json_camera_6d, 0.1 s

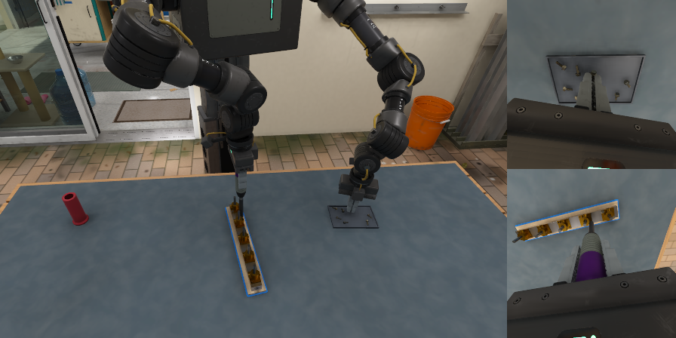R -36 31 876, -1 77 64, -25 -62 74, 31. L 323 129 1023, -2 77 64, 97 16 -17, 3. Camera 777, 1 -77 -64
{"right": {"position": [-0.036, 0.031, 0.876], "rotation": [-0.969, 0.148, -0.198, -0.247, -0.624, 0.742], "gripper": 0.031}, "left": {"position": [0.323, 0.129, 1.023], "rotation": [0.236, -0.615, 0.752, 0.972, 0.163, -0.171], "gripper": 0.003}}

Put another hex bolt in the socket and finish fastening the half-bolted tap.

{"right": {"position": [-0.030, 0.003, 0.850], "rotation": [-0.969, 0.168, -0.181, -0.247, -0.626, 0.739], "gripper": 0.000}, "left": {"position": [0.309, 0.122, 1.010], "rotation": [0.470, -0.523, 0.711, 0.880, 0.339, -0.333], "gripper": 0.000}}
